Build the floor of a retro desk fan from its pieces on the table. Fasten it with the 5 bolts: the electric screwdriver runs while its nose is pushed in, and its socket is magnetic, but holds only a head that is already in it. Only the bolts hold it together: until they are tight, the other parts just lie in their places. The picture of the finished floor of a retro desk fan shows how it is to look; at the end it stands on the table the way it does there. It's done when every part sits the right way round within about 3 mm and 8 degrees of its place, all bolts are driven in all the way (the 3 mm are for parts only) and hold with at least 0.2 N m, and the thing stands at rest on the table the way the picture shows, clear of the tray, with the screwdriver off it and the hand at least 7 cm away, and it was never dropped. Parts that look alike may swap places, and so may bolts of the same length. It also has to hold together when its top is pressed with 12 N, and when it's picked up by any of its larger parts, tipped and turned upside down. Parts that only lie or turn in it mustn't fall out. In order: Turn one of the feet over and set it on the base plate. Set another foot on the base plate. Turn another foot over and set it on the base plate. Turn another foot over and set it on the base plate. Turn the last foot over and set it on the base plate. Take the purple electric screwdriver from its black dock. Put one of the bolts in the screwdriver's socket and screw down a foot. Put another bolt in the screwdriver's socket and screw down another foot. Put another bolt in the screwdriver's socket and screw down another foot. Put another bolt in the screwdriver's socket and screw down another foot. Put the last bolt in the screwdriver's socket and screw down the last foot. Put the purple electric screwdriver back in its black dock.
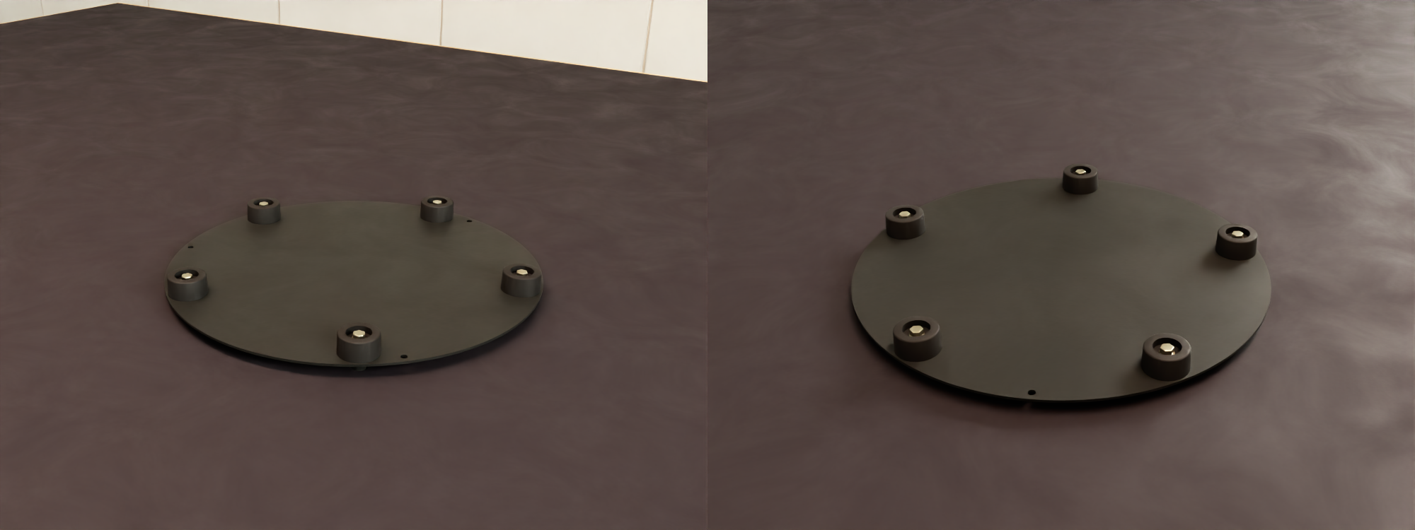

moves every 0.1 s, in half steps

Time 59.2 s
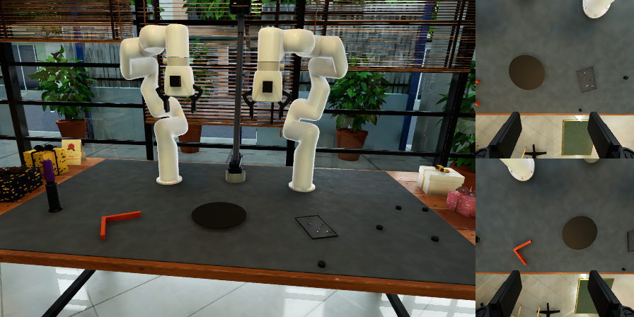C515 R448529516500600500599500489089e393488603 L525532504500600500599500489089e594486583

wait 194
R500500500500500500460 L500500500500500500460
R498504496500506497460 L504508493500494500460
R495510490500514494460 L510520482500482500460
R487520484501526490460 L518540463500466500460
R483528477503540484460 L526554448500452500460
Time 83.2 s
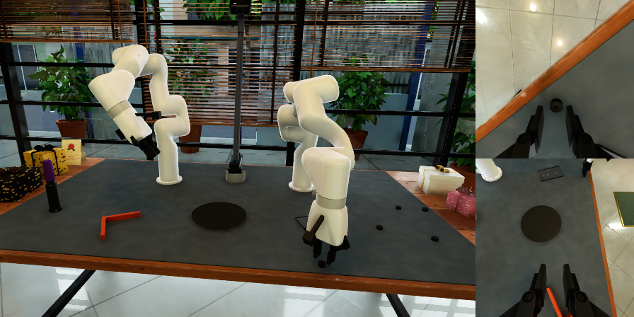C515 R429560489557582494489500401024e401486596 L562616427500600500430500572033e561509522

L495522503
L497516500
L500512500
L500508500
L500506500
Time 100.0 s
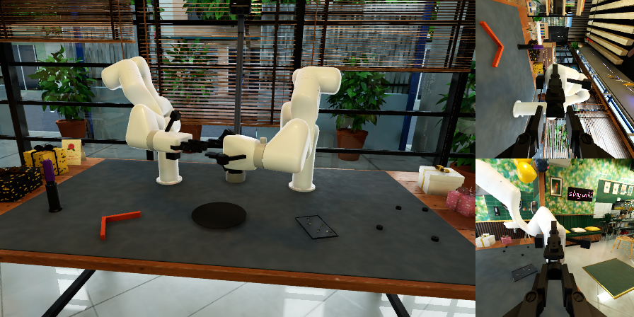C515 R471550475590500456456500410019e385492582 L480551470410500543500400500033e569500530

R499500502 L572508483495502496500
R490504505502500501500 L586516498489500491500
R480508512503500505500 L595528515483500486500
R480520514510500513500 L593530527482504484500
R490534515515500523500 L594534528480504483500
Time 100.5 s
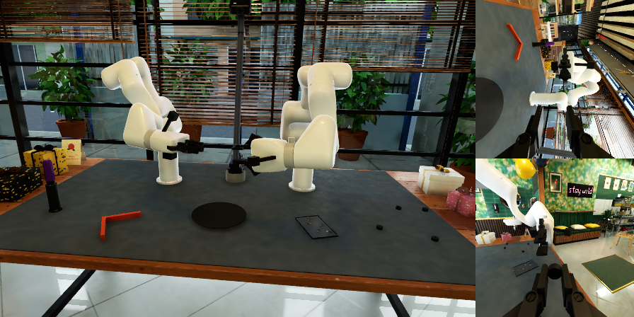C515 R467552477589506456456501410019e384492586 L503556472411513543491401511033e575496535

R500546516518500528500 L597534525479504482500
R495550515519502530500 L593532530479506482500
R495550515520502533500 L597534528482504482500
R496550517521502534500 L599534529482506482500
R497548519521502534500 L600534528480506480500
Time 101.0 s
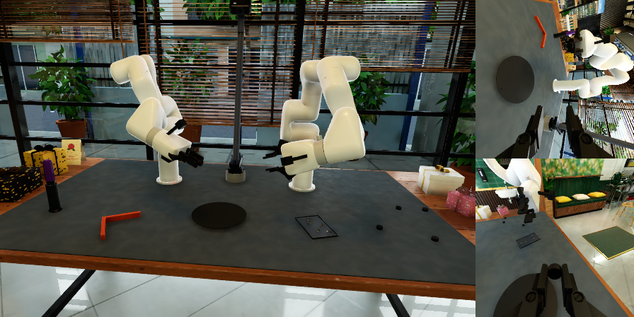C515 R467565481583538459454504411019e391488589 L529565479416535541476408530033e580490545

R494548519521502534500 L597534528480506480500
R494546516520502533500 L596532527482506482500
R494548516520502533500 L596532529482508482500
R497548516520502533500 L599530526480508480500
R497546516520504533500 L594530525480508480500
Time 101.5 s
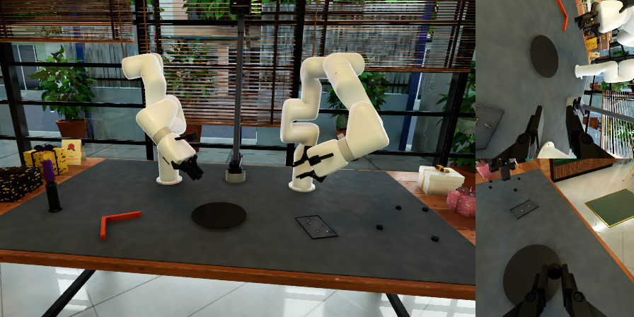C515 R465577485567566467451506413019e402485590 L553573486425554538464418545033e584487554

R496550517520504533500 L599528526480508480500
R493550515518504531500 L597526528483508480500
R494550516518502534500 L600526528483508480500
R496546517518504534500 L600526528483508480500
R494546519520504533500 L597526528483508480500
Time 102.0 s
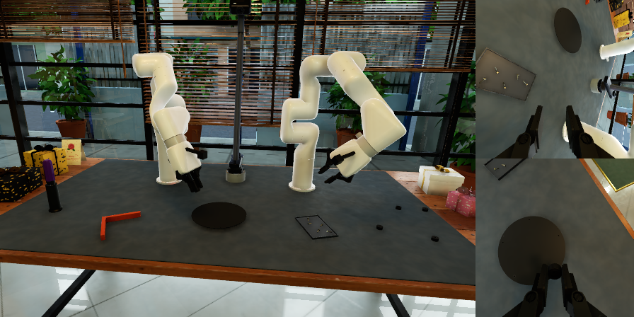C515 R464592490539590480446505416019e413484586 L583582494439573531455436562033e586485562

R493546518520504533500 L600528528483510480500
R493542515517504533500 L594526528484510479500
R494544516517504533500 L597524528484510479500
R494546516515504531500 L599520526484510479500
R493546515515504529500 L599520526484510479500
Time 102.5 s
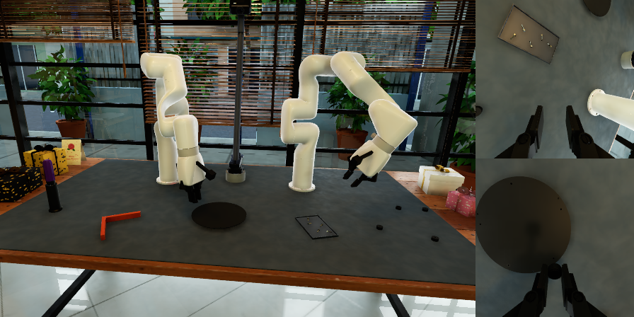C515 R462605495509599495442502419019e425486579 L610588502456587523451456575033e587484568

R499540510510502519500 L600522525484510479500
R502534504503500508500 L600530528484510479500
R500526503 L599532526484510479500
R500518503500500500500 L600530525484510479500
R500508500 L593532524487510478500
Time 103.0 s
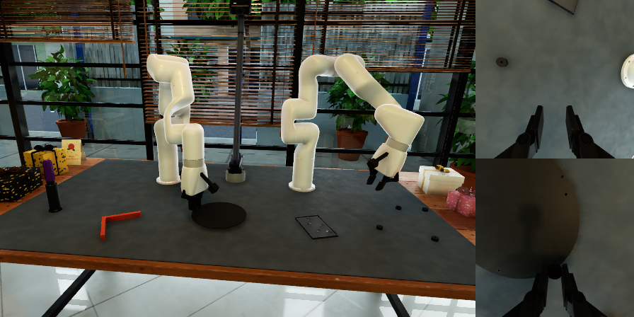C515 R462613497500600500441500419019e432488574 L637596510475596512452477585033e588484570

L594536525487510478500
L593542524487510478500
L593546524487510478500
L587546522488508480500
L579544518490508481500
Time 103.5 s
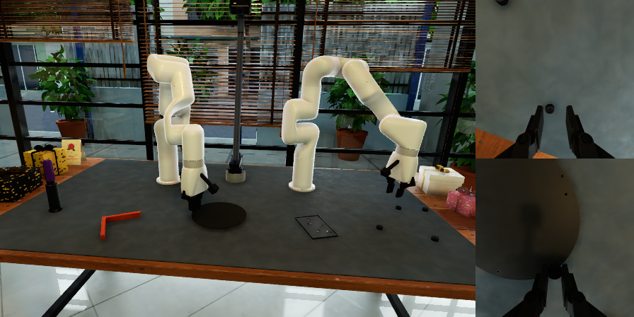C515 R462614497500600500441500419019e432488573 L662606517494600503457495590033e593486563

L555542513493506486500
L525536505
L506528500498500496500
L500520500
L501510498
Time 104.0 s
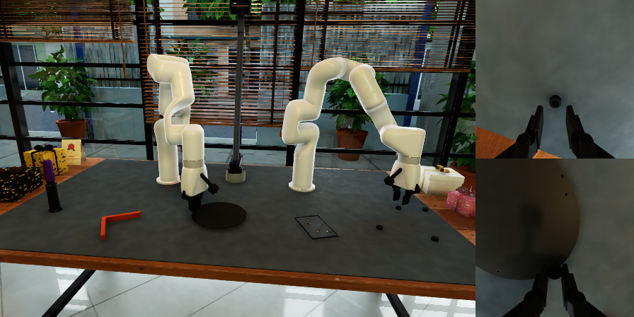C515 R462614497500600500441500419019e432488573 L669615519500600500459500591033e597488556

hold
hold
hold
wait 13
R500504500
R500508500
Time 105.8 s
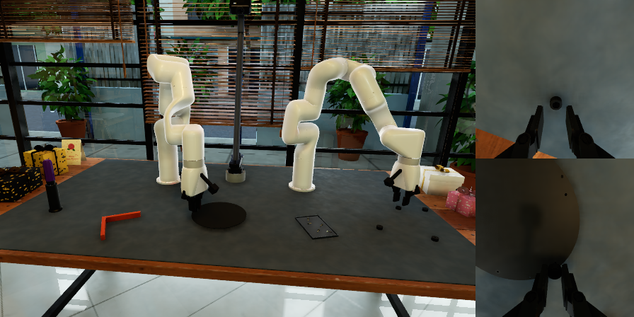C515 R462614496500600500441500419019e432488573 L669616518500600500460500591033e597488555

R499510502
R497510500
R497512500
R499512502
R499512502
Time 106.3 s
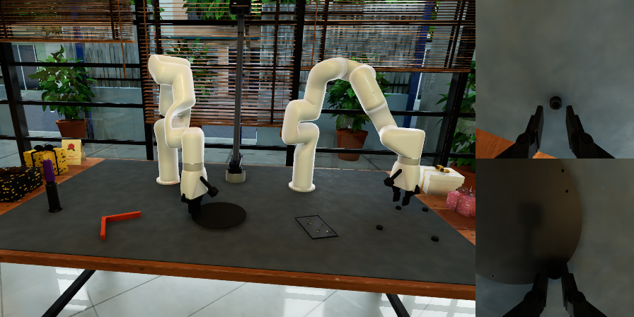C515 R461617497500600500441500419019e434489572 L669616518500600500460500591033e597488555

R498510499
R500508500
R500506500
R499504502
R500500500
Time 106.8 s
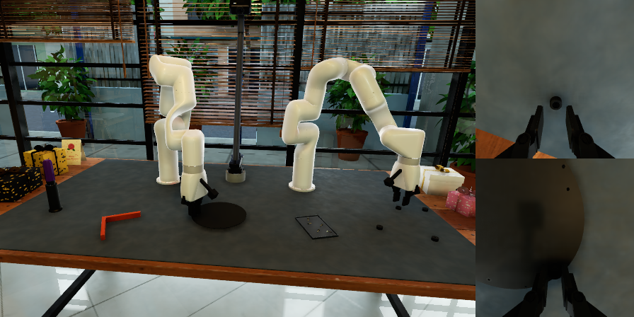C515 R461619497500600500441500419019e435490571 L669616518500600500460500591033e597488555

hold
R500500500
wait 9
L500502500
R499500502 L496512502
L495520503
L496522502
L500516500
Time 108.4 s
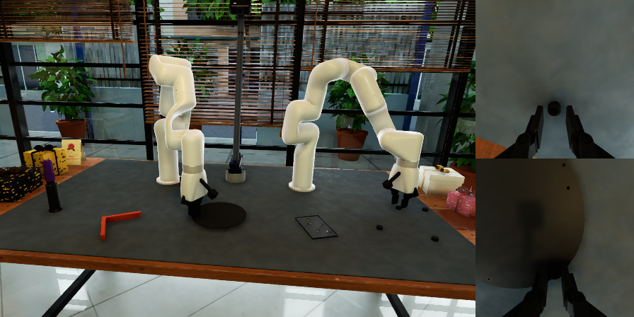C515 R461619497500600500441500419019e435490571 L668619519500600500460500591033e598489553

L500514500
L500508500
L500504500
hold
hold
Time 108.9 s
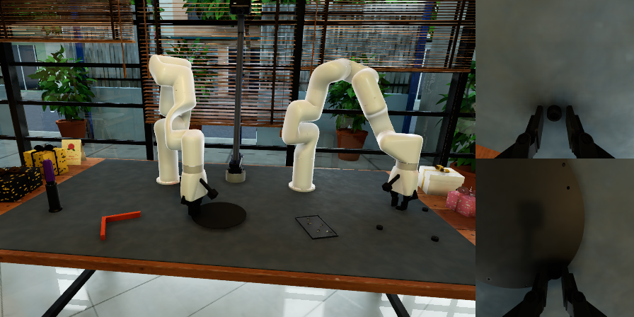C515 R461619497500600500441500419019e435489571 L668621519500600500460500591033e599490552

L500500500500500500467
hold
hold
hold
hold
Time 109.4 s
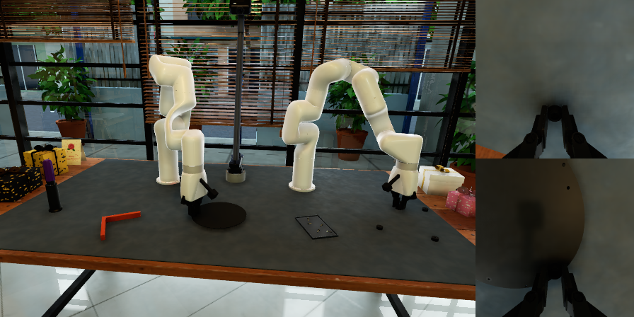C515 R461619497500600500441500419019e435490571 L668621519500600500460500591020e599490552

hold
hold
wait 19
R500500500500500500515
R500500500500500500504
hold
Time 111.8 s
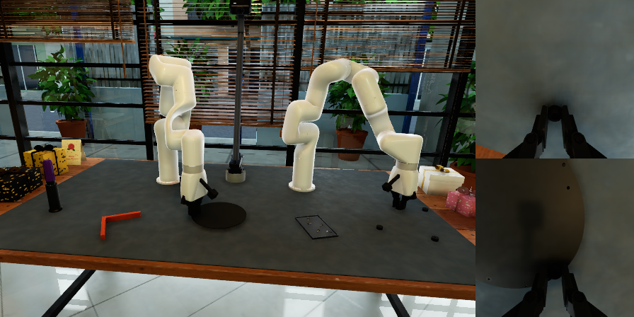C515 R461619497500600500441500419024e435489571 L668621519500600500460500591020e599490552

hold
hold
hold
L498498499
L498484499
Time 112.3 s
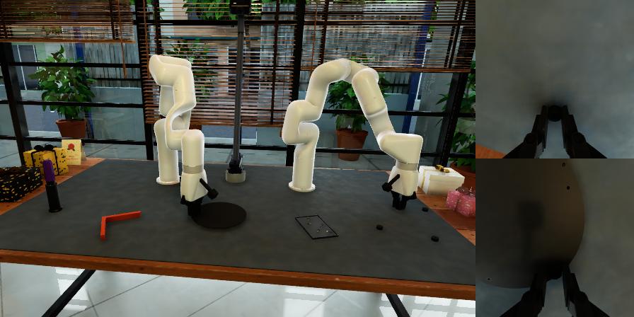C515 R461619497500600500441500419024e435490571 L668621519500600500460500591020e599490552

L494466498500498500500
L471454494500488500500
L441454489500478500500
R500486500 L421454485500470500500
R498470499500500500504 L410456486502466501500
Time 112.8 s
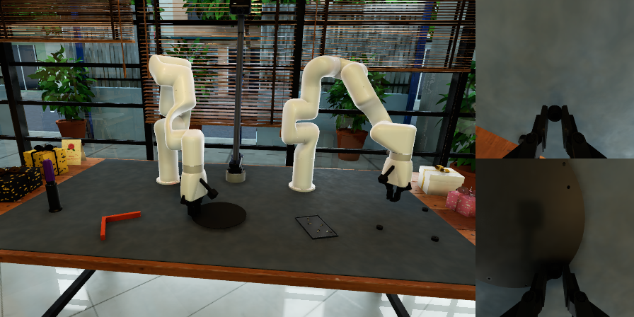C515 R461618497500600500441500419024e434489572 L657610516501600499446501584020e591485567

R488448495500494494500 L404462483502466501500
R471432497499488486500 L399466482502464501500
R457418489495482478497 L399472482499462502500
R451420490495478475500 L402478485499464502500
R446416483494476474500 L397484485500462503500
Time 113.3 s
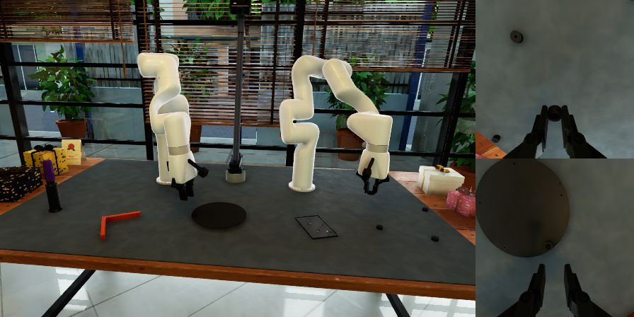C515 R453599495515599497452505412027e418485583 L630601512501600499421501562020e581485588

R448418484494476474500 L402488482502462501500
R447412481492478472500 L397494483502462501500
R448414484492478472500 L397494483499462502500
R451418487491478474500e457506529 L395496481499462502500
R449422488488480474500 L398496481499462502500
